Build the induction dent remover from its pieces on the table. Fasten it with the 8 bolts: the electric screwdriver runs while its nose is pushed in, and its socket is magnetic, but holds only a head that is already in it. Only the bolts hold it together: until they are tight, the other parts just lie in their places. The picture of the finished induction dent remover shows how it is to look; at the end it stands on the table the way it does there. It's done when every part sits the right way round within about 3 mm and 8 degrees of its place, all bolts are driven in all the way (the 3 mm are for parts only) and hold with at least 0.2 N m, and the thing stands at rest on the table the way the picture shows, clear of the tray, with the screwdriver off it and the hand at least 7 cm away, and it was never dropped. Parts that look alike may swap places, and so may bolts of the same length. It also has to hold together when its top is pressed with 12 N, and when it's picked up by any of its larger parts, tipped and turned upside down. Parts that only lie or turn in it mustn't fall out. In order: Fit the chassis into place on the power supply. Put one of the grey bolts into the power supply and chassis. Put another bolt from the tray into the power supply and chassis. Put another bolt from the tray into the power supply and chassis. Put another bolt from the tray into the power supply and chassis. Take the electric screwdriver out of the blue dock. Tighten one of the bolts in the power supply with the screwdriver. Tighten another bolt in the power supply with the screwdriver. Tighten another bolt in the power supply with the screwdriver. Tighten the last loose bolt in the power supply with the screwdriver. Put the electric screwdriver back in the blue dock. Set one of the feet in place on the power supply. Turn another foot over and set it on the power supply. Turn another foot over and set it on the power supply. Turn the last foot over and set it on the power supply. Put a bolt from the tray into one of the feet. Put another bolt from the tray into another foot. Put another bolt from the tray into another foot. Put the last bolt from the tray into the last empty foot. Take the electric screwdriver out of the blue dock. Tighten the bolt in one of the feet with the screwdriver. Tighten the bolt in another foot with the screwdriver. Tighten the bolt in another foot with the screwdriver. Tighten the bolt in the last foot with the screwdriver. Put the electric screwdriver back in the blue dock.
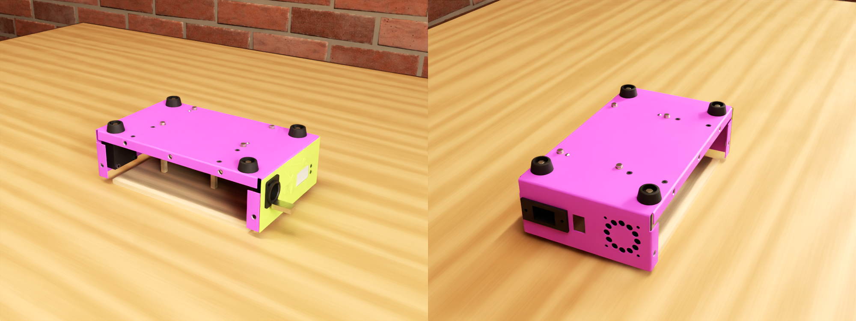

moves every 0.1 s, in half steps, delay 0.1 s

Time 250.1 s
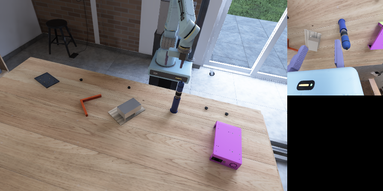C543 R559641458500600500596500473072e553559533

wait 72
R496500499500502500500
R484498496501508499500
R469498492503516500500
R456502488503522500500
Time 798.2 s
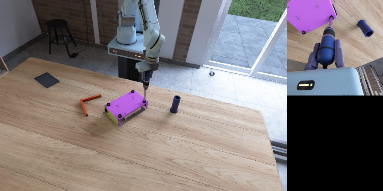C543 R517647440500600500586500550034e497559510

hold
hold
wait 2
R500500500
R500492500
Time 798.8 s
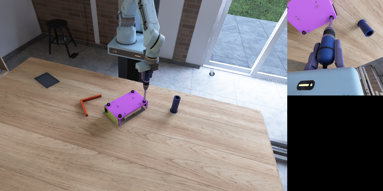C543 R517647440500600500587500550034e497559510

R500484500
R500472500
R507458501
R513458501
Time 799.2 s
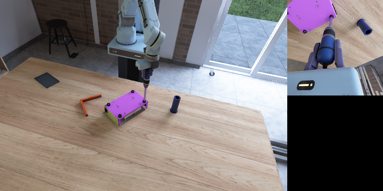C543 R518643440500600500587500549034e496558511

R527460501
R541462501
R557466502
R565472499
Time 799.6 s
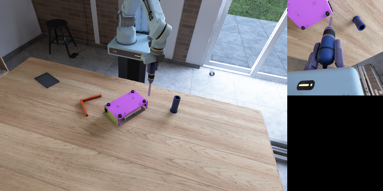C543 R526634441500600500587500549034e500557513

R576476499
R586482500
R591486501
R595488500
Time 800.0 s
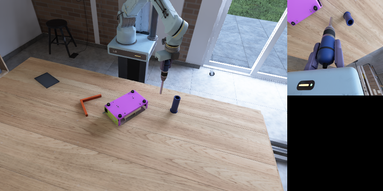C543 R544630440500600500587500549034e510562512

R596496501
R596508501
R566538500
R531572499
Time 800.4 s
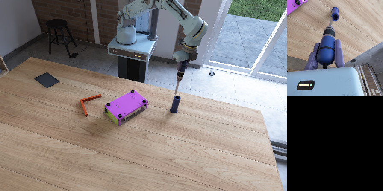C543 R564633441500600500587500549034e521573510

R506584500
R499578499
R497568500
R497560500
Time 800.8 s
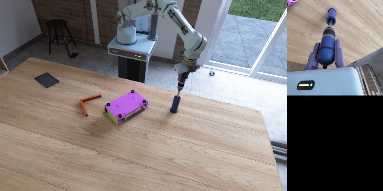C543 R564648440500600500587500549034e522576508

R500548500
R500540500
R500530500
R499520501
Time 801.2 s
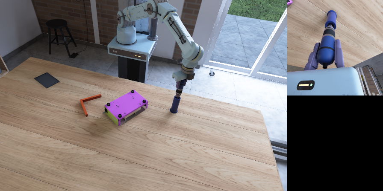C543 R564659440500600500587500549034e523581506

R500510503
hold
R500498500
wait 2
R500500500
R500504500
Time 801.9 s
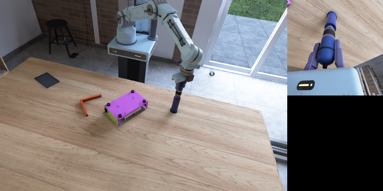C543 R564661440500600500587500549034e523582505

R500506500
R500504500
R500502500
R500502500
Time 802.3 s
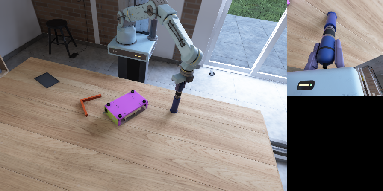C543 R564663440500600500587500549034e523583505

R500502500
R499500501
hold
hold
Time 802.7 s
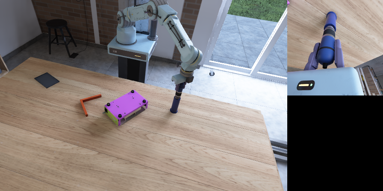C543 R564663440500600500587500549034e523582505

hold
hold
R499500501
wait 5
R500504500501500501514
R500504500501500501510
hold
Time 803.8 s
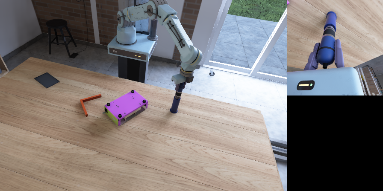C543 R564663440500600500587500549034e523583505

hold
hold
R503496503
R506492503
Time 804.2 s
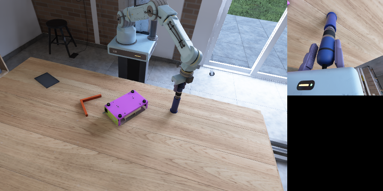C543 R564664441500600500587500549044e524583505

R504478501
R500462500
R500452500
R500454500
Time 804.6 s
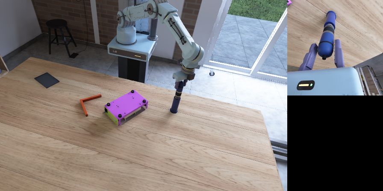C543 R565658441500600500587500549044e524581506

R500456500
R500458500
R500474500
R500492500
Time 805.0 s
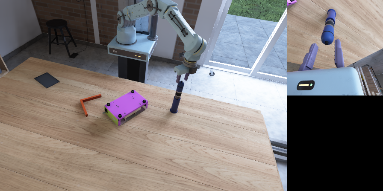C543 R565648441500600500587500549044e523577507

hold
hold
hold
hold
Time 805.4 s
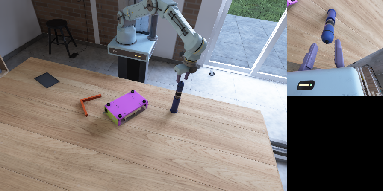C543 R565648441500600500587500549044e523577508

hold
hold
hold
hold
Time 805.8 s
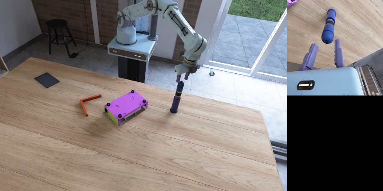C543 R565648441500600500587500549044e523577508

done
